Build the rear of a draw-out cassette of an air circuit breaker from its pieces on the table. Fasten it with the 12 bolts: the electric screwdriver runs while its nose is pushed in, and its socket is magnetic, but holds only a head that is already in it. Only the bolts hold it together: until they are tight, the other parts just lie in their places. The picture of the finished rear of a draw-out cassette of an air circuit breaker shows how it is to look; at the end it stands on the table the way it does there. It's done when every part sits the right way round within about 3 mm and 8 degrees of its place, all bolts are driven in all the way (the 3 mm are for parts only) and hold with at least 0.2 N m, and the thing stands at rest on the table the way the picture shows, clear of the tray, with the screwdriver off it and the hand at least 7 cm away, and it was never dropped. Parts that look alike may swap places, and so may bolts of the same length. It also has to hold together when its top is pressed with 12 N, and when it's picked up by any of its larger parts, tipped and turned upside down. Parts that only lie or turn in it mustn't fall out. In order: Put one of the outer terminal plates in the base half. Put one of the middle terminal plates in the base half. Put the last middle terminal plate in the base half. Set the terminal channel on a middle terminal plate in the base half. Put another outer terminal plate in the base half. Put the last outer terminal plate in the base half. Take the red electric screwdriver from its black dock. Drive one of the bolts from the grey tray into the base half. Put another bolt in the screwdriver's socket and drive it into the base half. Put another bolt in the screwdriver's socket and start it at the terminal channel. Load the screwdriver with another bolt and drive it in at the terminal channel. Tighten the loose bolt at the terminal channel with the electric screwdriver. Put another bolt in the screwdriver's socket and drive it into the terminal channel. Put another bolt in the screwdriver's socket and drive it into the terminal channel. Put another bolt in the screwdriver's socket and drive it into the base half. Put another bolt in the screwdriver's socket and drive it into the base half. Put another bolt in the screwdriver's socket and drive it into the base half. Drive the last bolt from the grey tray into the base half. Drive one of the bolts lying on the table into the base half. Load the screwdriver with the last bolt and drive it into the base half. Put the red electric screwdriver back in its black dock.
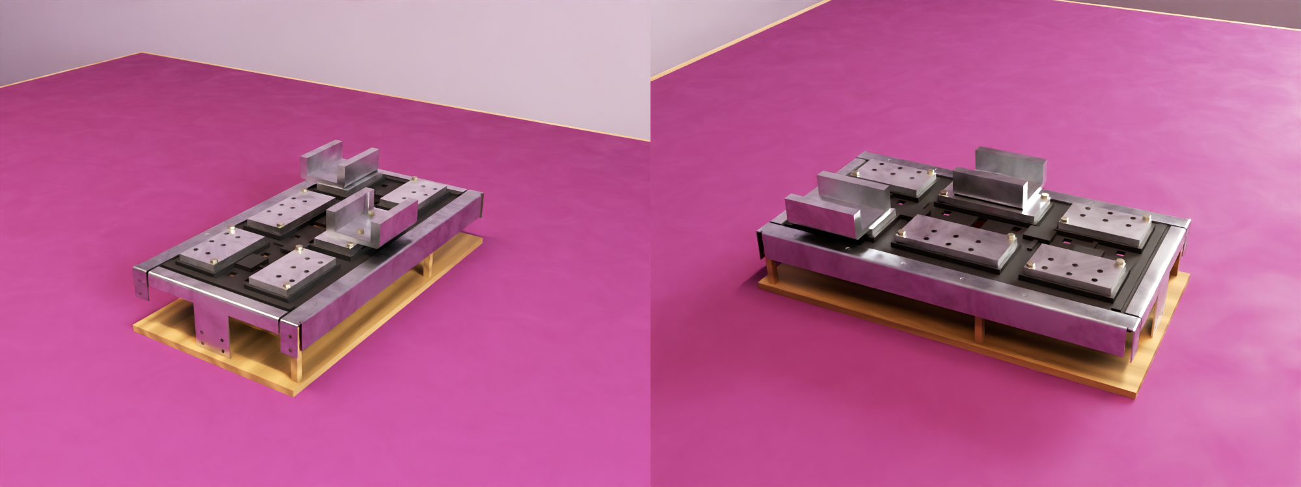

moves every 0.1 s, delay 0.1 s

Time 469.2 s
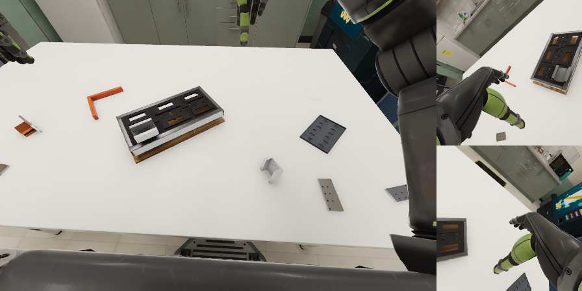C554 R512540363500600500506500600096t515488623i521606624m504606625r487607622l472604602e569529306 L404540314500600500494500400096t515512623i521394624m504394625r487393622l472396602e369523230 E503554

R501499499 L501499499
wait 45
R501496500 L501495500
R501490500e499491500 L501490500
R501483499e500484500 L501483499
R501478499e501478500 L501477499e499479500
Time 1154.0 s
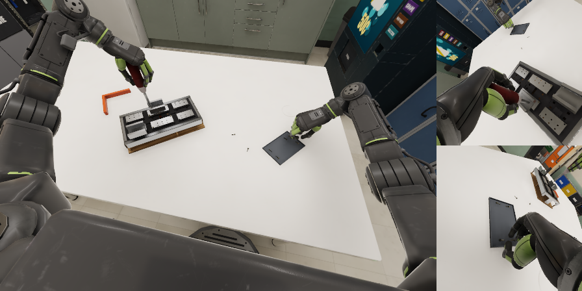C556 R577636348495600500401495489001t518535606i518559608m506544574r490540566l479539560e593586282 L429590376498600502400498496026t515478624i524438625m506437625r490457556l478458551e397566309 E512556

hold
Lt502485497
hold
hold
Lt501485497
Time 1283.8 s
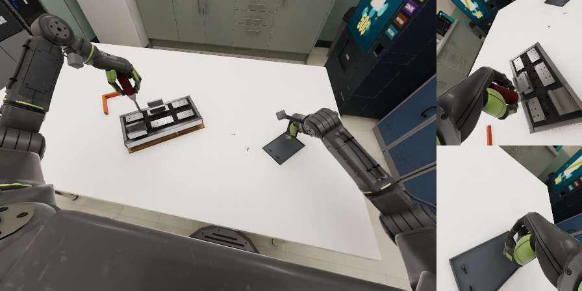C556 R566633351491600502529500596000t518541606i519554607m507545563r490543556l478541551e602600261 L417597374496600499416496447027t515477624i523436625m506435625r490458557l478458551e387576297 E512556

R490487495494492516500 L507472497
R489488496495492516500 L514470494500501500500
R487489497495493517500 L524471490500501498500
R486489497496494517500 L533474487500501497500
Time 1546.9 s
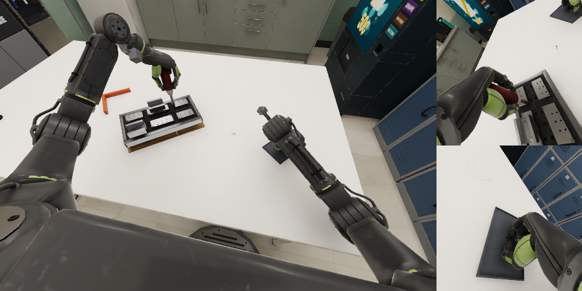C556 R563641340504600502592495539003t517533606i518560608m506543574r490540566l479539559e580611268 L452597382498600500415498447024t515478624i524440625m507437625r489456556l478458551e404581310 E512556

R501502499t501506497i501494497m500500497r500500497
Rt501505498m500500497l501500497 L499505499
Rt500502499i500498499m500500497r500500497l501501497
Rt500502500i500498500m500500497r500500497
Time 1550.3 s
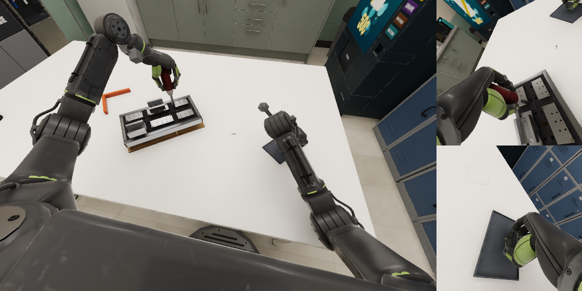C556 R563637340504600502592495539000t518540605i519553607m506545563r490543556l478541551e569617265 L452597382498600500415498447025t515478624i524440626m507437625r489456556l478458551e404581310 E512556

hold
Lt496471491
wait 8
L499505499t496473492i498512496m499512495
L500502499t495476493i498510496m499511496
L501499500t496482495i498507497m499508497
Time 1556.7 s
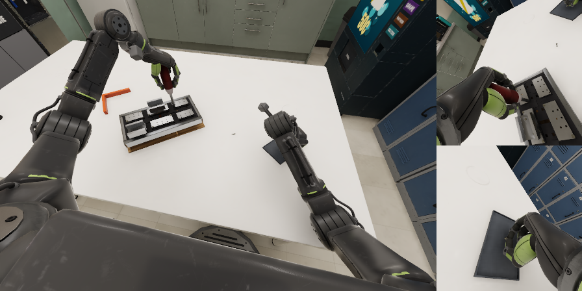C556 R563637340504600502592495539000t518540605i519553607m506545563r490543556l478541551e570617265 L451597382494600499415495447027t516477624i524436626m506435625r490458557l478458551e405579311 E512556

hold
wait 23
Rt500503498
R500498499
R500496499 Lm500506498
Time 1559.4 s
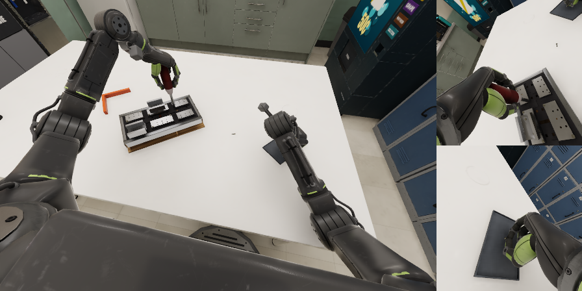C556 R563637340504600502592495539000t518540606i519553607m506545563r490543556l478541551e570617265 L451597382494600499415495447027t516477624i524436626m506435625r490458557l478458551e405579311 E512556

R500493499500499499500
R500488499501497498500
R499479499502493496500e501499503 L500501499
R498472498502490494500e496501502 L500500499
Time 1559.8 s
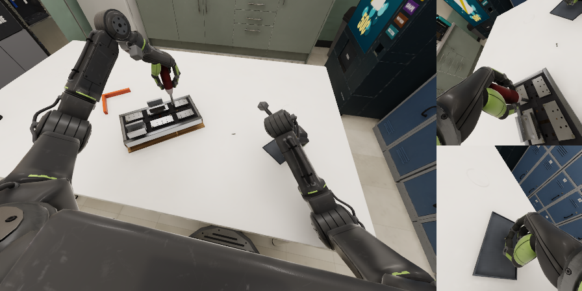C556 R563634340505600503591494541000t518540605i519553607m506545563r490543556l478541551e570617265 L451597382494600499415495447027t516477624i524436626m506435625r490458557l478458551e405579311 E512556

R497469498502488492500e496500501 L500500499
R496471497503487491500 L500499499500500500500
R495476497503486490500 L500498499
R495480498503486489500 L500497499
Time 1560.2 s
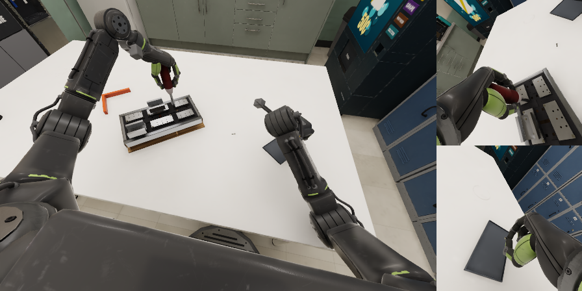C556 R562622340516598508581483555000t518540605i519553607m506545563r490543556l478541551e570616266 L451596382495600499415495447027t516477624i524436626m506435625r490458557l478458551e405579311 E512556

R495482498503486489500 L501496498
R495483498502486489500 L501495498
R494484498502487488500e504500498 L500493498
R494485498502488487500e498504496 L500491499
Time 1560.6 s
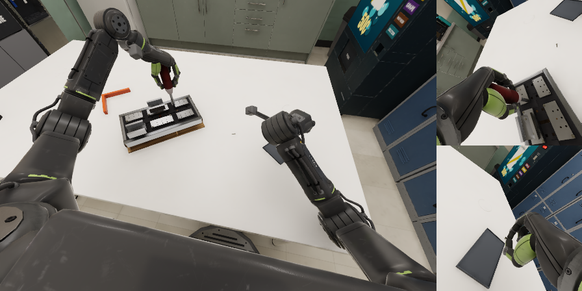C556 R560614339529594516564468570000t518540605i519553607m506545563r490543556l478541551e575615265 L451596382495600499415495447027t516477624i524436626m506435625r490458557l478458551e405579310 E512556

R494487497502488487500e497505494 L501488499
R494487498502488487500e499505494 L501489498r500499498
R494487498503489486500e499505493 L502489498
R494487498503489486500e500503494 L502489499
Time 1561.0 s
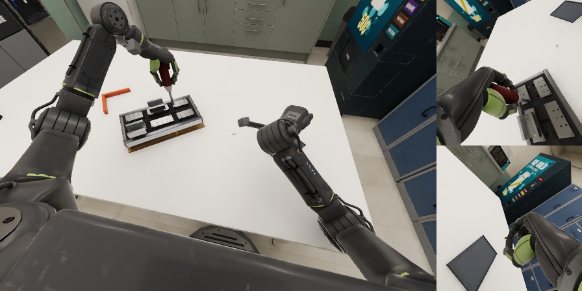C556 R558608339544586525542455579000t518540605i519553607m506545563r490543556l478541551e575616264 L451593382495600499415495447027t516477624i524436626m506435625r490458557l478458551e406577311 E512556

R494488498502490485500 L501489499r500499499
R494490497502490485500 L501488498
R494490498502491485500 L503487498
R494490498502491484500 L505487496
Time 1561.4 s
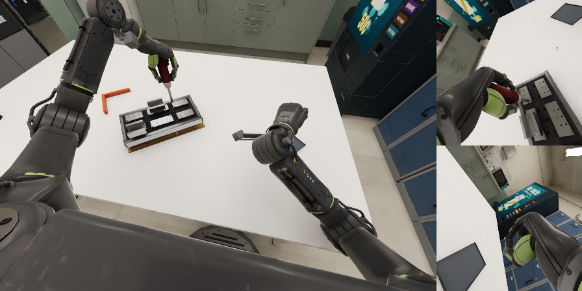C556 R555602339557574536519446582000t518540605i519553607m506545563r490543556l478541551e577616262 L451589382494600499415495447027t516477624i524436626m506435625r490457557l478458551e406575312 E512556

R494489498502491484500 L507487495
R493490498502492485500 L509486494500500499500
R493491498502492484500 L511486492
R494492498503493483500 L512487491500501498500
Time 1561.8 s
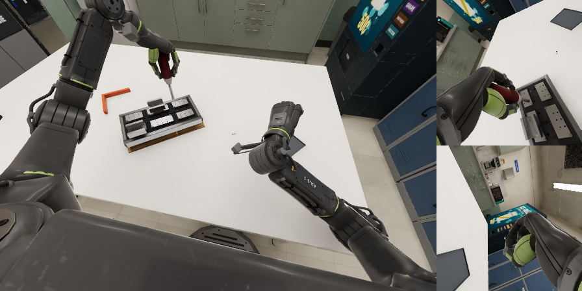C556 R552597339568558546495442581000t518540605i519553607m506545563r490543556l478541551e581614262 L454584381495600499415495447027t515477624i524436626m506435625r490457557l478458551e407574314 E512556

R495493498503494483500 L513488491
R494493498503494484500 L513489491500501498500
R494493498502494484500e511492503 L513489491
R494493497502495483500 L513489491501500498500
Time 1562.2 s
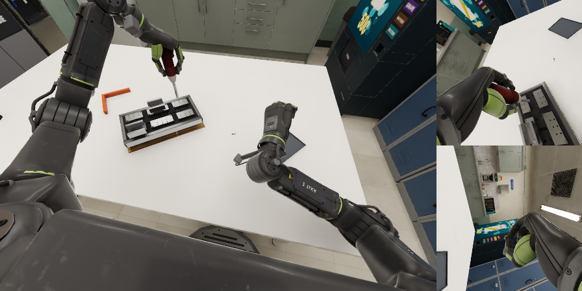C556 R550594339575540553475443578000t518540605i519553607m506545563r490543556l478541551e585612262 L458580378497600499415497448027t515477624i524436626m506435625r490457557l478458551e408573314 E512556

R494493498503495483500 L513489490501500498500
R494494498503495483500 L513490489500501498500
R494494499503496483500 L514491490t501486497
R494495499504496483500 L514491490500500499500
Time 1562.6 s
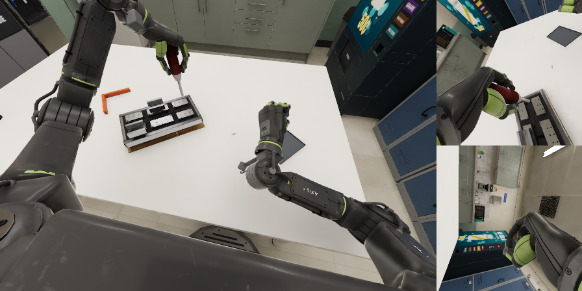C556 R547590339578515561452450573000t518540605i519553607m506545563r490543556l478541551e589609263 L464576373500600499414500449027t515477624i524436626m506435625r490457557l478458551e409574315 E512556

R494496499504497483500e509491503 L514491490500500498500
R494496498504497482500 L514491490500501498500
R494496498504497482500 L514491490
R495496499504497483500 L514491490500500499500
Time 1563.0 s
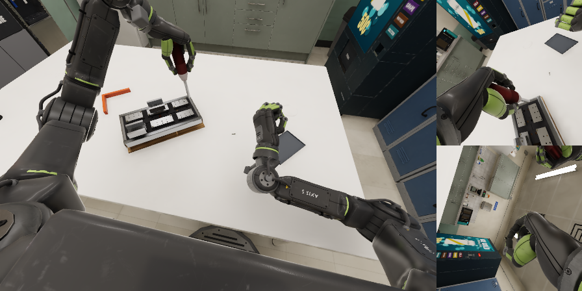C556 R543588339576491565437461568000t518540605i519553607m506545563r490543556l478541551e593606264 L470574370503600499414502449027t516477624i524436626m506435625r490457557l478458551e411574316 E512556

R496497499504498483500 L514491491500500498500
R495497498505498483500 L514491491
R494497499505499483500 L515492490500501498500
R496498499505499485500 L513493491
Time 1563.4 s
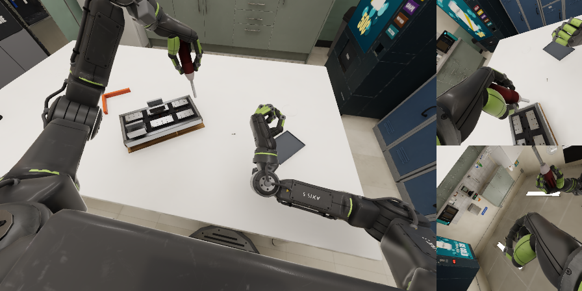C556 R540586339568468566427475563000t518540605i519553607m506545563r490543556l478541551e596603264 L476571366505600499414504450027t516477624i524436626m506435625r490457557l478458551e414574317 E512556

R498499499503499491500e504494503 L507495494
Ri501496497
hold
R500499499
